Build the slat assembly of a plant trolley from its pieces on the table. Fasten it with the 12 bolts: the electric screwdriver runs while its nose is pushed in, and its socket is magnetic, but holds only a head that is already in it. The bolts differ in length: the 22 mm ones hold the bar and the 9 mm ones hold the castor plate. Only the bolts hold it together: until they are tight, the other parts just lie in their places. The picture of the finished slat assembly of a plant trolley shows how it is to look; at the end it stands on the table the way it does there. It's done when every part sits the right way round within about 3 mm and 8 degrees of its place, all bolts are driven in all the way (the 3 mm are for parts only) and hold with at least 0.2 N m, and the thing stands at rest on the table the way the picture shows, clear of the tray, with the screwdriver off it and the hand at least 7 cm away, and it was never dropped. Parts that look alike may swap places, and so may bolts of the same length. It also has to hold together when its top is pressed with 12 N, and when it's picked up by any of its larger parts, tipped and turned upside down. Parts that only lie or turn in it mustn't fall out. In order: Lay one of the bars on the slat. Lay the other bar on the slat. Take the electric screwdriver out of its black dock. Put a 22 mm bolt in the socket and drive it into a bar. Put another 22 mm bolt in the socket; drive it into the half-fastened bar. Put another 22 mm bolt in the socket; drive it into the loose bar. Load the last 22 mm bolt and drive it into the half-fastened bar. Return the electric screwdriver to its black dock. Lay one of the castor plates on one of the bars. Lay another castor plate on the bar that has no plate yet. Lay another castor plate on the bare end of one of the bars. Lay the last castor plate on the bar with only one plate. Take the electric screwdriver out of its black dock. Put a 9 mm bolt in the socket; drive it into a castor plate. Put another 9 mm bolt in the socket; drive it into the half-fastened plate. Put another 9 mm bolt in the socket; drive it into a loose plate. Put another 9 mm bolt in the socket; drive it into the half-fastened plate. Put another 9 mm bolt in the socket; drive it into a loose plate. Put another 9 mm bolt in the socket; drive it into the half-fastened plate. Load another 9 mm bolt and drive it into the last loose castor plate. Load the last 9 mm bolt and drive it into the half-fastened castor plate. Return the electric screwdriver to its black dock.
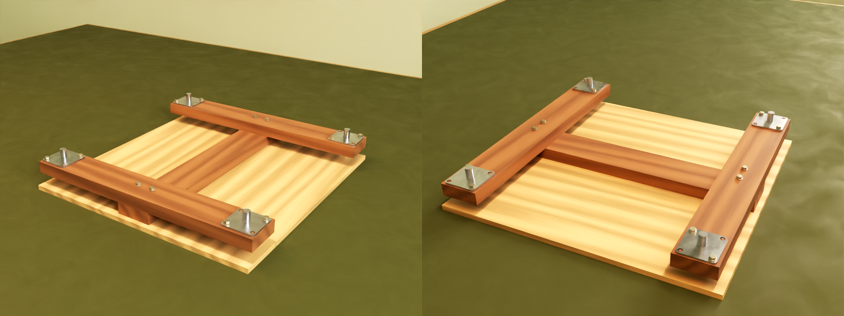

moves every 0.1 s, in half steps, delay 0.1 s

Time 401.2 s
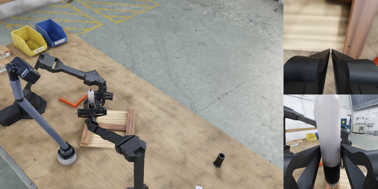C543 R456767516482501598598506518032 L464822550500600498400500495003

hold
hold
L516460502
hold
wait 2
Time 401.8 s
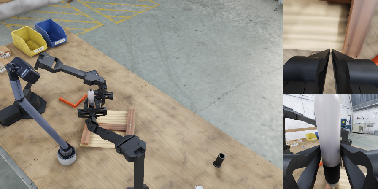C543 R456768516482501598598506518032 L464821550500600498400500495003

hold
L513462502
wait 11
R507446493 L511464503500500489540
R516442502511504506500 L505468511500500492540
R528440515513506507500 L498472527500500492540
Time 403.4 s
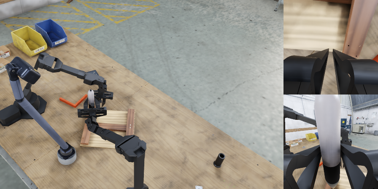C543 R456768516482501598598506518032 L465821550501600498400501496017

R550444529511512506500 L491472554500498494537
R577448542511518506500 L484468582
R602454554510526504500 L477462608502494493500
R622458560508530503500 L466460627
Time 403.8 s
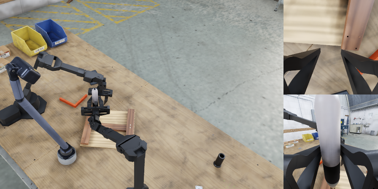C543 R463767520487501599599506513032 L463821558500600498400500496049

R637456562508532503500 L455460635503492492500
R646456559508532503500 L446460638
R650454552508532503500 L438460637503492492500
R651454544510532502500 L431462636
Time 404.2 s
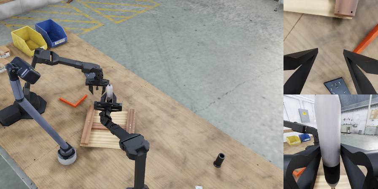C543 R487766530506501600600506494032 L454818581501600499400501493054

R651454535510532502500 L423464633503492494500
R651452530510532502500 L416466629
R652454526510532502500 L409466621504492493500
R655456523508532500500 L403464616506494494500
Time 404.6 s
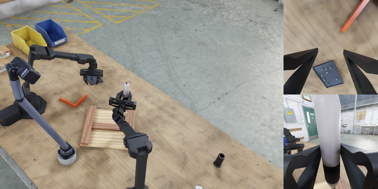C543 R510766535523501597597506477032 L440817602501600499401501490054

R659454519508532500500 L396466611506492494500
R661454512510532499500 L390468608
R661454503510532499500 L382472600504494496500
R656456494510532499500 L377476591504492496500
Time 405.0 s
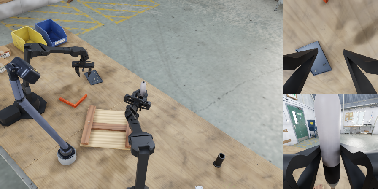C543 R535765537540501592591507460032 L423815619501600499401501487054

R650458483509532497500 L371474580506492497500
R646458473509532497500 L369472571507492496500
R648456463509532497500 L366474563507492496500
R651454458509532497500 L363478554
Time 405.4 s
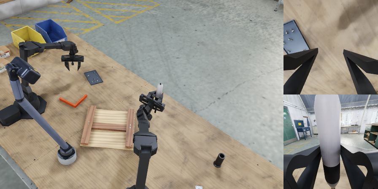C543 R559765533555502584583506445032 L402814631502600500401501483054

R655452453510532496500 L359480544506492497500
R652448451510532496500 L355482534506492497500
R648444443510532496500 L354480524507492499500
R643446438510532496500 L353482514507492499500
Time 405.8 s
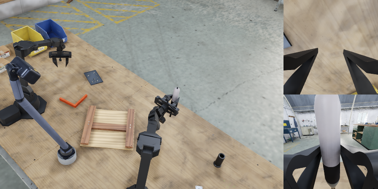C543 R580764527567502574574506433032 L382814636502600500402502481054

R639450428509532495500 L351484501506492500500
R634450421509532495500 L350486489506492500500
R630452416509532495500 L349486479506492500500
R626450412509530495500 L351484472507492502500
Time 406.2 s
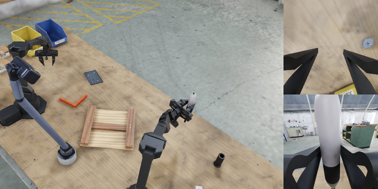C543 R602764516579502562561506421032 L358813636501600500403502477054

R623450409509530492500 L361484465507492502500
R619448405509532492500 L376490461504492501500
R615448398509532492500 L402506464
R611450393509532492500 L427522470501494501500
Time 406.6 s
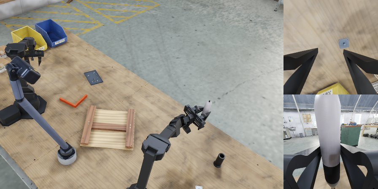C543 R621763502588502548547506412032 L337813630501600501404501474054

R607452383506532492500 L455532479
R604450377506532492500 L476534490
R597452379506530492500 L490530496
R586456384506528492500 L494522500
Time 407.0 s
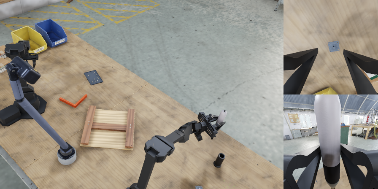C543 R640763481595502530530506405032 L329819627501600501404501472054

R568468398506524492500
R551484418504520493500
R534500443504514493500 L499496504503500500500
R520514464 L498492507
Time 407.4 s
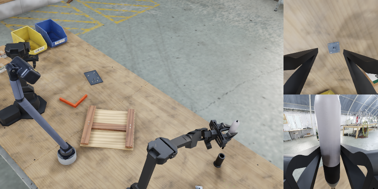C543 R649764467598501518518507402032 L329821627501600501404501472054

R509514480502504493500 L498490507
R503506489 L498490507504500501500
R500496494
R499488496
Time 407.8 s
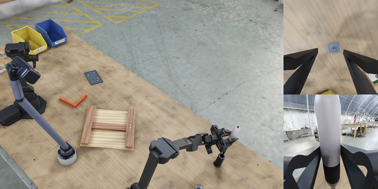C543 R650770465599501517517507402032 L329821627501600501404501472054

hold
hold
R500474497
hold
hold
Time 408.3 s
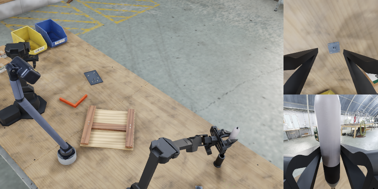C543 R650771465599501517517507402032 L329821627501600501404501472054

hold
hold
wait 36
R499472499 L496494507503500500466
R497474503 L493502504
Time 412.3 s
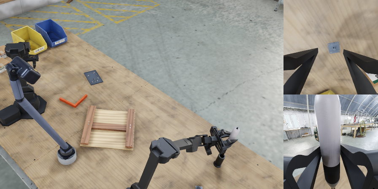C543 R650772465599502517517507402032 L329821627501600501404501472053

R496480504503498492500 L489512505
R494486506 L483524505501500501500
R494494508 L481534507500500500500
R494502508 L480540508500502500500
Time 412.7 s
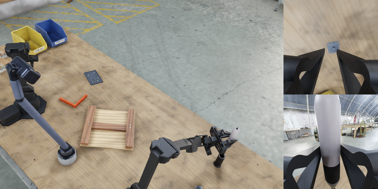C543 R650773465599501517517507402032 L328824628501600502404501472020

R496510510 L481542510
R497518511 L484540507
R497522508503498492500 L489534503
R497526506 L493526501
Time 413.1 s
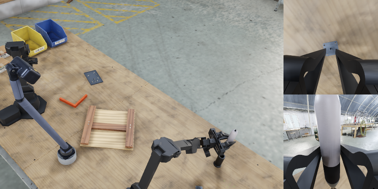C543 R650779466599501517517507402032 L326831629501600501404501473020

R497526506 L494516500
R500524506 L496508501
R501518504 L496502501501500501480
R501512501502500493500
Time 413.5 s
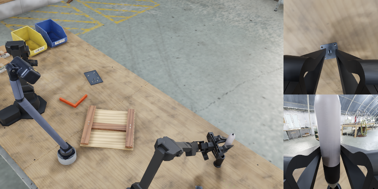C543 R650787466598500518518507402032 L325834629501600501404501473020

R501504499 L497496503503500500500
R501500496 L500490506504500501500
R503496494503502494500 L501488507
R504494493
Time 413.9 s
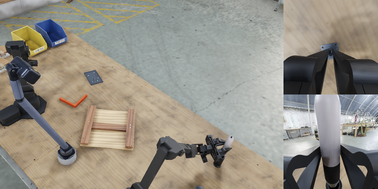C543 R650792466598501518518507402032 L325834629501600501404501473007

R506492494
R506492494
R504490496
R503490497
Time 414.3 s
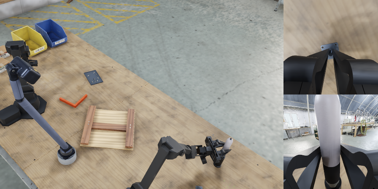C543 R650795466599501517517507402032 L325834629501600501404501473007

hold
R503486497
R503486497
hold
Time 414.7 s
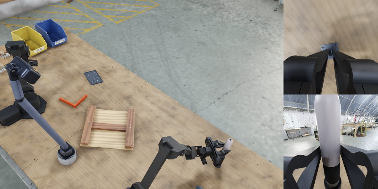C543 R650796466599500517517507402032 L325834629501600501404501473007

hold
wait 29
R503486497503500497528
hold
hold
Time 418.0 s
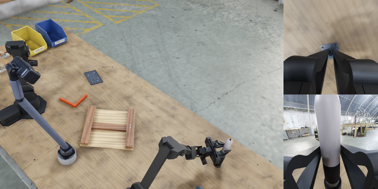C543 R650796466599500517517507402042 L325834629501600501404501473007

hold
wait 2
R500484497 L500486508
R496476501504500496500 L500478511507500502500
R490470501 L498466513
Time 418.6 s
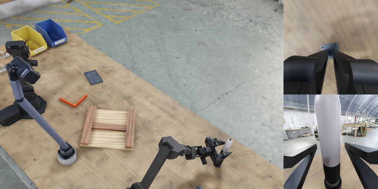C543 R650796466598500517517507402060 L325834629501600501404501473007

R484466501506498494500 L497452514
R476462501 L498436518508502503500
R463458499 L504420524508506503500
R446462496506500492500 L518412527508512503500
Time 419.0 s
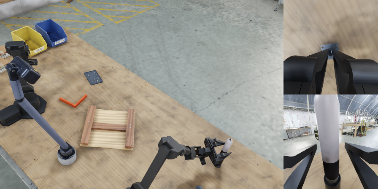C543 R649796465598500517517507402060 L325831628501600501404501473007

R428466494 L542412529507520502500
R417470491 L569424534507530502500
R415470487 L598444539506542500500
R425472486 L622462543506550500500
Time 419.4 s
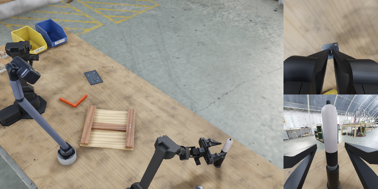C543 R639796464599499517517507402060 L330821630501600501402501481007

R444472488 L639470541506556500500
R463474491504500496500 L648478533506558500500
L654484518504558499500
R492476497 L655486506504556499500
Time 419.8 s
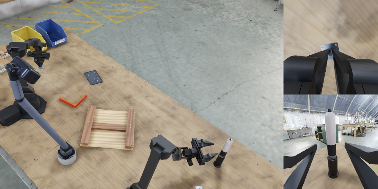C543 R629795462598499517517507402060 L351817635501600501400501509007

R497478500 L659484495504556499500
R500480500 L659482486504556499500
L656482475504556499500
L651480466504556499500
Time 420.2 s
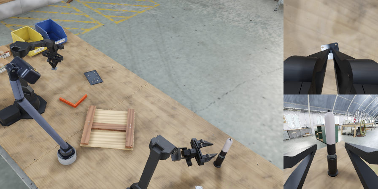C543 R629795462599499517517507402060 L378817633502600500410501543007

R500482500503500497500 L645480460506554497500
L641478453506554497500
L640478443504554496500
L637478432503554497500
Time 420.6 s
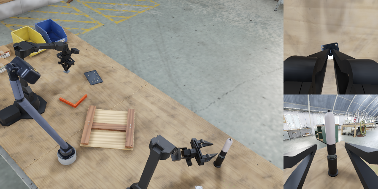C543 R629795462598500517517507402060 L400815625502600500426501568007

L634482421503554497500
L628484410503552497500
L621484403504552496500
L614482396504552496500
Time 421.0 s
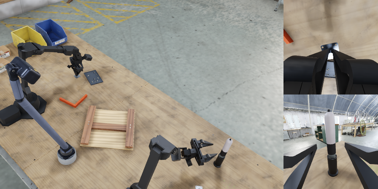C543 R629795462598500517517507402060 L420815611501600499449501586007

L607484389503552494500
L598486380501552496500
L590488374501552496500
L583486370501552496500
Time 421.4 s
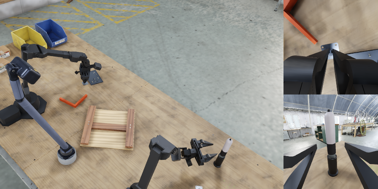C543 R629795462598500517517507402060 L434814596501600499472501596007

L576484366503550494500
L568482363503550494500
L559484360500548494500
L546490367500546494500
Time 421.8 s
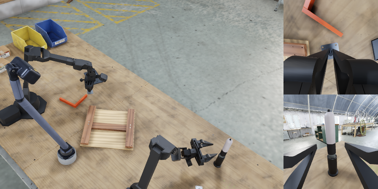C543 R629795462598500517517507402060 L445814574501600499499501600007

L532502383500538497500
L520512408500530497500
L515520438500520497500
L513522465501512496500
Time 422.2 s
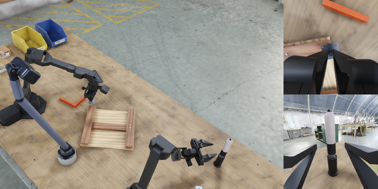C543 R629795462598500517517507402060 L450817553500600499523501597007

L507526485500506497500
L503522494
L501514499
L501506499
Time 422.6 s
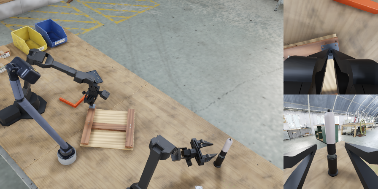C543 R629795462598500517517507402060 L451821550501600499526501597007

hold
hold
hold
hold
hold
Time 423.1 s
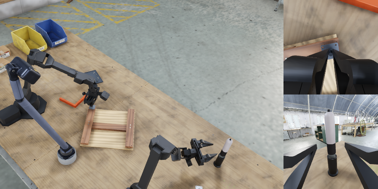C543 R629795462598500517517507402060 L450822550501600499526501596007

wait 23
R503476494506504494494 L504490501
R512470483510508496500 L506486503500500494500
R519466462520520498500 L507484504
R530464435530532502500 L507482507499498493500
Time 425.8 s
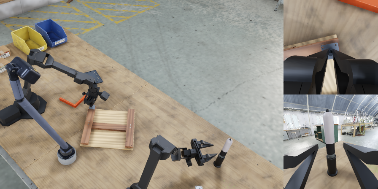C543 R629796460599500514514509401054 L450822550501600499526501596007

R536464404542548504500 L505482509499498493500
R538468378552562508500 L503486509
R531478356562574510500 L500492508
R519488343569582511500 L498500507499500496500
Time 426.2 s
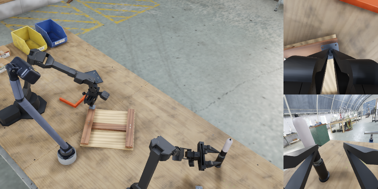C543 R634796443599508485483531406054 L450823551501600498526501597007

R502500343576588510500 L500502506500500497500
R484514348579590510500 L501502504
R469526366583592509500 L501502501
R454534386586594509500
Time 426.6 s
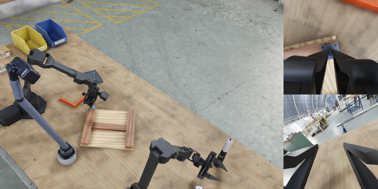C543 R633800421583526451446555437054 L450824552502600498526501597007

R444536413588596507500 L499502501
R437536441590594507500
R435534470592594506500
R438526499592592506500
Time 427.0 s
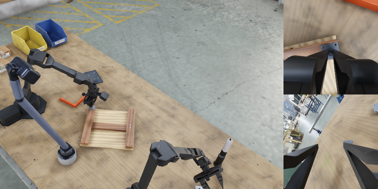C543 R622811406544563436423564510054 L450825551502600498526501597006

R444516529593590505500
R452504554595588503500
R466490574593586502500
R481480587590580502500
